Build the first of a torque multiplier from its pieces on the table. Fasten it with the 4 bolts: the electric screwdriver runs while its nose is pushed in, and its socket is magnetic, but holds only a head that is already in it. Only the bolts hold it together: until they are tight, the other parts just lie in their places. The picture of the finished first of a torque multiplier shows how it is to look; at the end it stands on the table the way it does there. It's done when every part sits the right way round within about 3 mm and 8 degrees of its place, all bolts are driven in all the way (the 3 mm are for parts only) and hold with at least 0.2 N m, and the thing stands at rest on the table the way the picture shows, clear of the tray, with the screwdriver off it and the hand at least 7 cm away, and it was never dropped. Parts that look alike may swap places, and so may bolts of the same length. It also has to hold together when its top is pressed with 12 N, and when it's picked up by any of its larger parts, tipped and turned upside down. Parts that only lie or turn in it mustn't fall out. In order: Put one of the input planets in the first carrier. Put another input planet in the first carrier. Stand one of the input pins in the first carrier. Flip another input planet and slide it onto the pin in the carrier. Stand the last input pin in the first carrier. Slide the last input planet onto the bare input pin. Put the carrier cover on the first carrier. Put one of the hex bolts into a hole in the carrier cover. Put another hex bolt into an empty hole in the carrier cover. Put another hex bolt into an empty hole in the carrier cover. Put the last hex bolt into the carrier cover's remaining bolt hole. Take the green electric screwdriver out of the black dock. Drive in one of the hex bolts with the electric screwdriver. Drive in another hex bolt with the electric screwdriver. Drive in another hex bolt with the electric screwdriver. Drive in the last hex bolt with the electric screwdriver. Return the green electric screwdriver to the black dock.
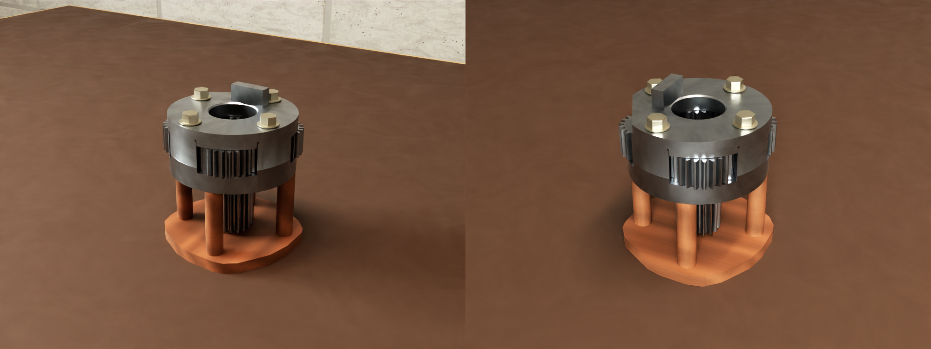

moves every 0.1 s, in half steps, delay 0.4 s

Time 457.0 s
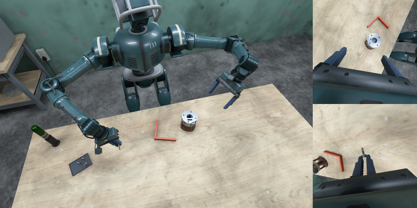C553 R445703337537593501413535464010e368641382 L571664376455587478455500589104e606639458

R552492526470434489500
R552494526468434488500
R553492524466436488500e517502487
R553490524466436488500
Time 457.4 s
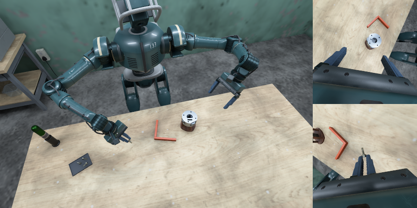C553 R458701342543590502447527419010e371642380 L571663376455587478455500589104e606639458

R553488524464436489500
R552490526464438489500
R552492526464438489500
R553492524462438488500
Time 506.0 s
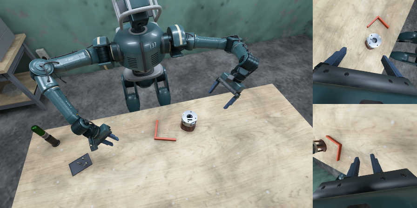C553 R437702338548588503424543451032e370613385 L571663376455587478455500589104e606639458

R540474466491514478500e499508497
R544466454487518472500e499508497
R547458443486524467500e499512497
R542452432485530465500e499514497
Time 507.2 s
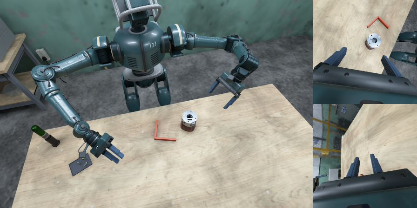C553 R452679302571546447436573478032e369622383 L571664376455587478455500589104e606639458

R401528455524566494500e496522501
R405544480531558496500e495524502
R411560506540552500500e495524502
R415562522546550498500e495520502 Le500494500
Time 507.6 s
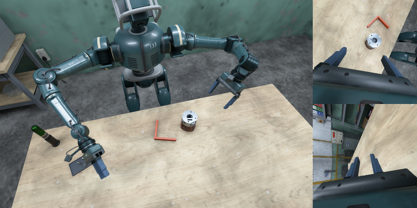C553 R436676285543542420442581511032e368625383 L571663376455586478455500589104e606639458

R414562537549552494500e495520502
R416558548554550492500e495518502
R431550560555544490500
R441542568554542488500e494516504
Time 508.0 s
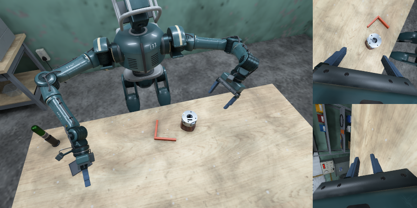C553 R416688285510565425457571556032e367631383 L571663376455587478455500589104e606640458

R442534566549542488500
R444524560543542488500e493518506
R450516554536538488500 Le500498500
R462510550534532489500e493512506
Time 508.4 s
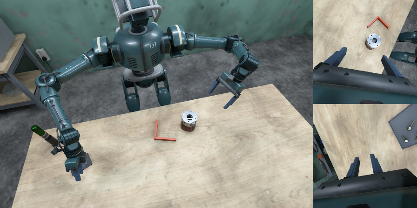C553 R400699298494590457488542590032e366634384 L571664376455587478455500589104e606639458

R473506544529524491500 Le499492502
R481506535522518493500e496514505
R489500524515512495500 Le499494502
R492504516510508497500e499510502
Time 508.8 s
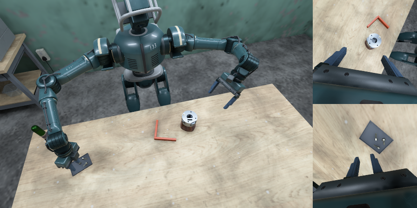C553 R390703310495599487518514597032e364637386 L571663376455586478455500589104e606640458

hold
hold
hold
hold
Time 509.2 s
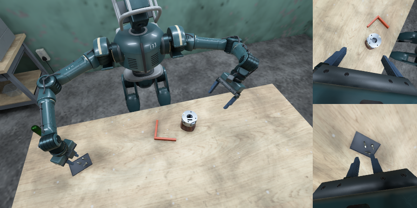C553 R387703316499600500528501596032e363638386 L571663376455586478455500589104e606639458

hold
hold
hold
hold
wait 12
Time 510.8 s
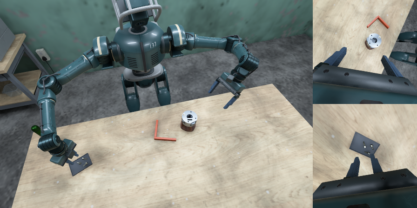C553 R387704316499600500529500596032e363639387 L571663376455587478455500589104e606639458

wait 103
R499510502
R499524502500498500500
R499544502500496500500
R502560501500496500500
R502552501
R500534500
R500516500
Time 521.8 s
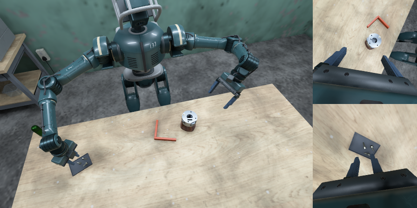C553 R386709316499600500527500596032e364641386 L571663376455587478455500589104e606639458

R500506500
hold
hold
hold
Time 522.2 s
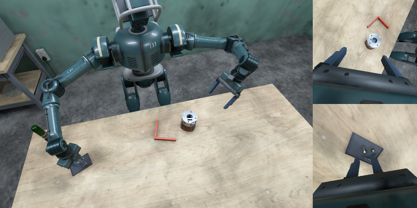C553 R387717317499600500526500596032e365644386 L571663376455587478455500589104e606639458

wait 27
R500500500500500500487
R500504500500498500500
R502512501500496500500
R502518501
R500520500502498501500
R499520502500496500500
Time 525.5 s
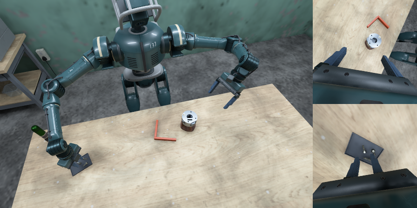C553 R387718316499600500526500597025e365644386 L571663376455587478455500589104e606639458

R501518503
R500516500500500500500
R501516498
hold
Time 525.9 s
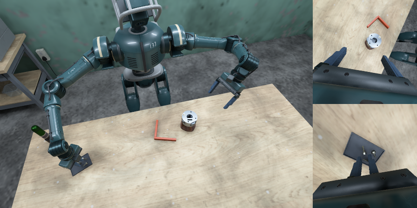C553 R387721317499600501524500597019e366646385 L571663376455587478455500589104e606639458

R500504500
R500500500500500500481
hold
hold
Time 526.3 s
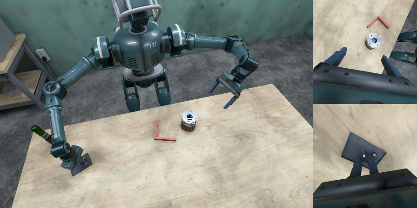C553 R387725317499600500523500597019e367647385 L571663376455587478455500589104e606639458

hold
hold
hold
hold
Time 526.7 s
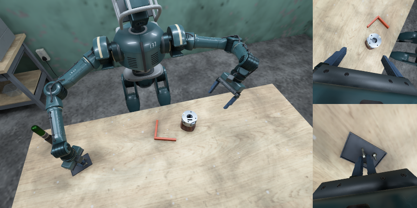C553 R387725317499600500523500597011e367647385 L571663376455587478455500589104e606639458

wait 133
R500490500
R500476500
R509454503501498498500
R526436510501498496500
R555442518503494491500e492474504
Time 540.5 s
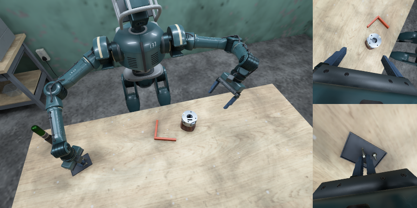C553 R387724317499600500523500597010e366647385 L571663376455587478455500589104e606639458

R581464528505490487500
R596478533506490485500
R600484536506490483500
R600486536506488483500
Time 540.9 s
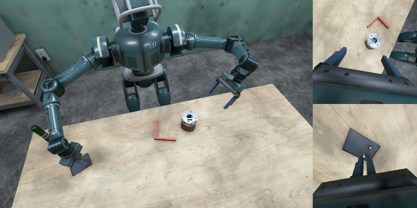C553 R393713319503600501521498598010e364642386 L571663376455587478455500589104e606639458

R600486535506488483500e516500487
R599484532504490484500
R599484532504490484500
R599484532504490482500
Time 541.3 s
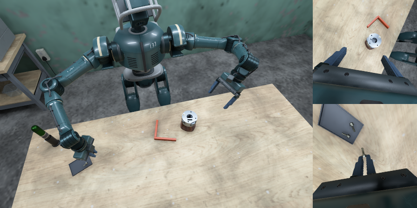C553 R415708327514599506512492599010e366642385 L571663376455587478455500589104e606639458

R599484532504490482500
R598486534502490482500e529502479
R598486534502490484500
R598484534502490484500
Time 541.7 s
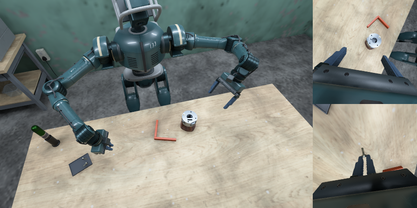C553 R437705334525596510503489599010e370643381 L571663376455587478455500589104e606639458

R598484534502490482500
R599482532502490482500
R599482532500490483500
R598484534500490483500e546508479
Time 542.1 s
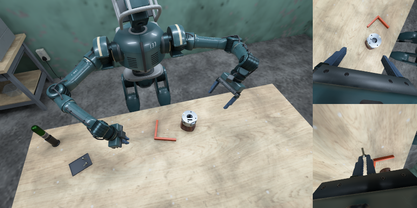C553 R459702342536592515493487599010e378645376 L571663376455587478455500589104e606639458

R598484534501490481500 Le500500500
R597482531501492481500
R597484531501492481500
R598486534501492481500
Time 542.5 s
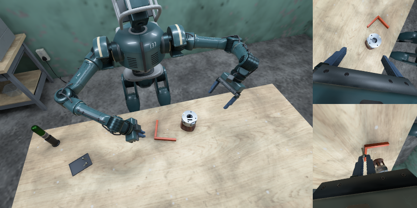C553 R482698349547586519484487598010e388647371 L571664376455587478455500589104e606640458

R598484536498492482500
R598482536498492482500
R598480534499492480500
R599482532499492480500e569510498
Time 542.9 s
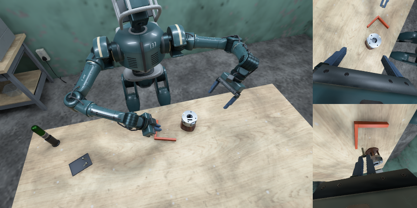C553 R504694356557579523475490596010e401650368 L571663376455587478455500589104e606639458

R598482534498494482500
R591490531498494482500
R578506526499494485500
R548518515499498491500
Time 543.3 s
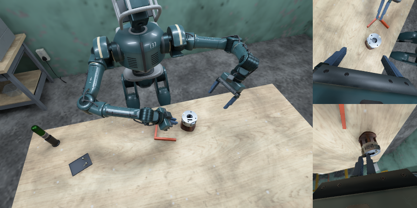C553 R526690364566570527468495595010e416654367 L571663376455587478455500589104e606639458

R519526505499500496500
R504520501
hold
hold
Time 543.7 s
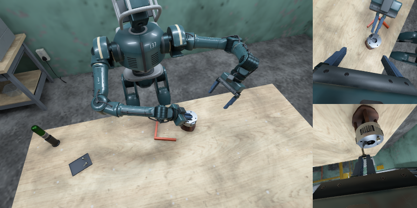C553 R542691370572563528464499593010e429658369 L572664376455587478455500589104e606639458

hold
hold
hold
hold
hold
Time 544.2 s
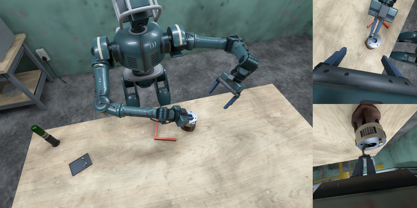C553 R543693370572563529464499593010e429660369 L571663376455587478455500589104e606639458

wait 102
R500504500
R500510500497500501500
R500512500
R502508501499500502500
R500506500502500501500
R500504500501500496500
R498504499504500489500
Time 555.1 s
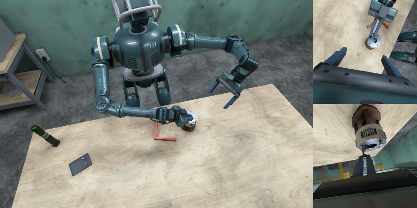C553 R543695370572564528464500593010e429660369 L571663376455587478455500589104e606639458

R496502499507500481500
R494500498508500477500
R496500499511500476500
R496500499511500476500
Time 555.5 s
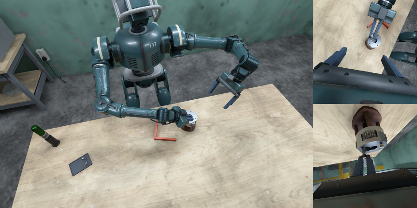C553 R543696370573562529464500593010e429663370 L571663376455587478455500589104e606639458

R496502499509500476500
R496504499509500476500
R496502499508500477500
R496502499508500477500
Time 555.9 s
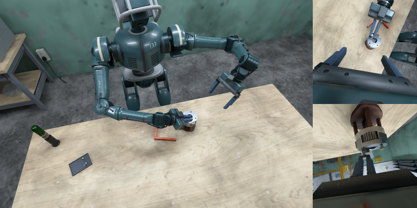C553 R542696370583546532464499593010e424673374 L571663376455587478455500589104e606639458

R496502499509500482500
hold
R500500500501500498500
hold
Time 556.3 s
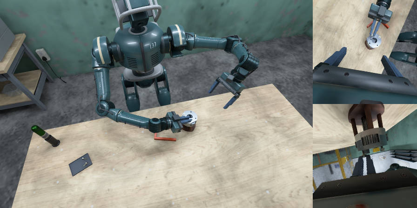C553 R540696369590526535464500593010e423682381 L571663376455587478455500589104e606639458

hold
R500500500500500500515
R500500500500500500507
hold
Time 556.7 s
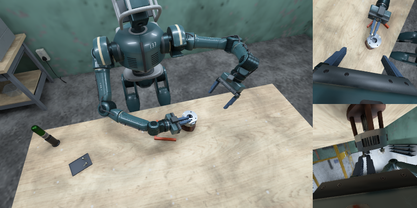C553 R540697369591522535464500593010e423684382 L571663376455587478455500589104e606639458

hold
hold
hold
hold
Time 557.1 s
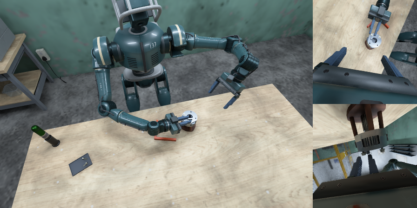C553 R540697369591522535464500593017e423684382 L571663376455587478455500589104e606639458

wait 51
R498494499
R494482498e489488490
R483468494
R464450487
R444446479491498501515
R422466474473494503500
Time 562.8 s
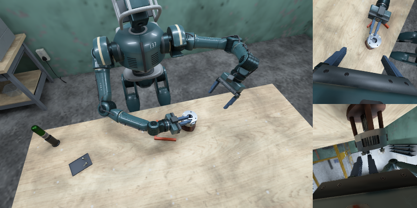C553 R540696369591522535464500593017e422683381 L571663376455587478455500589104e606639458

R408492471458488504500
R401510472449484505500
R399520474442480507500e428470499
R398522471442476508500
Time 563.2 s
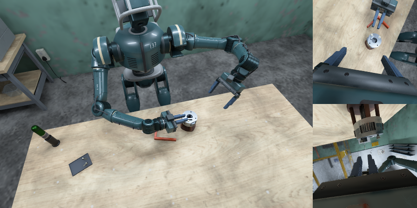C553 R530686365590525535463505593026e410678377 L571663376455586478455500589104e606639458

R398524471443474509500
R398524471446472508500
R396524470448470509500
R396524470449466511500
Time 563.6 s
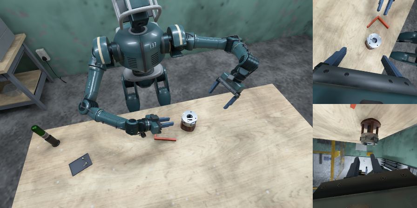C553 R508688359585543532451538578032e394672377 L571663376455586478455500589104e606639458

R396524470449464511500
R396522470451462512500e454470515
R397522473455460511500
R398520471457458512500
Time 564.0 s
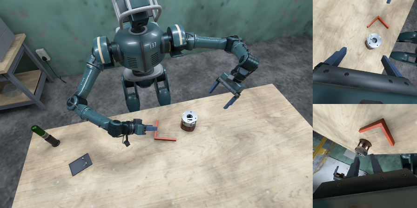C553 R484694352574561528434561545032e382667381 L571663376455586478455500589104e606639458

R396522470458456515500
R396520470460454515500
R395520472462454516500
R396518470464452517500
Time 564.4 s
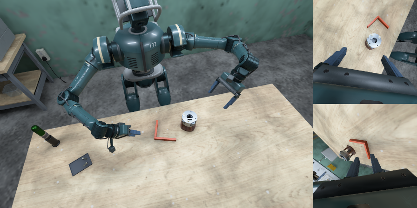C553 R461698346561576523422563499032e372661384 L571663376455587478455500589104e606639458

R396518470468450518500
R396518470470448519500e476476513
R394518470472448519500
R392518469475446521500
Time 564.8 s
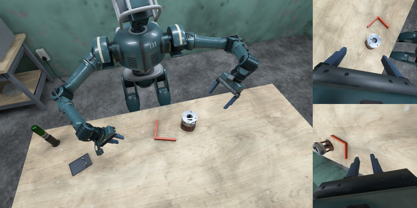C553 R438703339545588516424547455032e366657388 L571663376455587478455500589104e606639458

R392518469477446521500
R394518470479446522500
R400522472483448524500
R412528474488452521500
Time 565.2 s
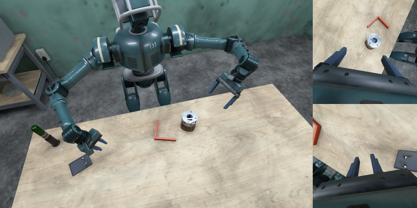C553 R414707332526596509445523420032e361653391 L571663376455587478455500589104e606640458

R431534479492464516500
R464534489495480509500
R488528498
R500514500
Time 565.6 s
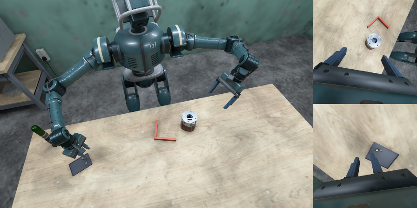C553 R391711325507600502479504402032e359652394 L571663376455586478455500589104e606640458

R502504501499500502500
hold
hold
hold
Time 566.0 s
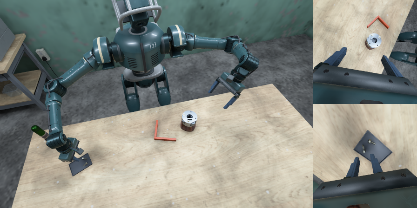C553 R384718323502600500492500400032e359653394 L571663376455587478455500589104e606640458

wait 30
R500500500500500500487
R500506500
R498512499
R498516499
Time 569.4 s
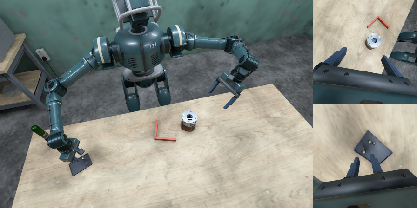C553 R384718323501600500492500400032e359653394 L571663376455587478455500589104e606640458

R500518500500498500500
R502520501
R500518500
R500516500
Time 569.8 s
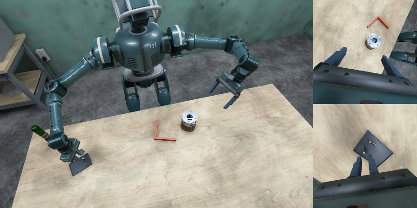C553 R384720323501600500492500400019e359654394 L571663376455587478455500589104e606640458

R500514500
R500508500
hold
R500500500500500500481
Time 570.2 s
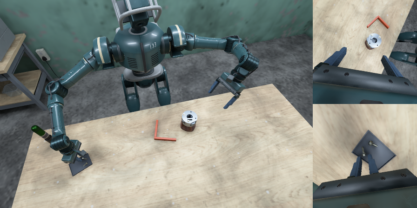C553 R384724323501600500493500400019e360656394 L571663376455587478455500589104e606640458

hold
hold
hold
hold
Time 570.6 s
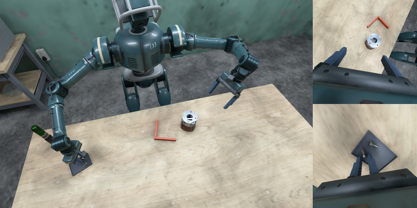C553 R384725323501600500493500400017e360656394 L571663376455587478455500589104e606640458

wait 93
R500494500
R500482500
R506464502501504498500e493480502
R518442509501508496500
